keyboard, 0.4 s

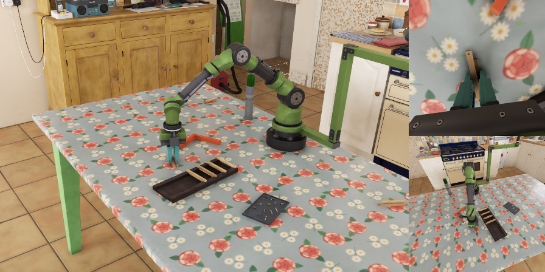R -108 802 1459, 0 100 0, 97 0 22, 15. Camera 814, 1 43 90, 100 -2 0

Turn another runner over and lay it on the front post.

> d1 r8 s2 x5
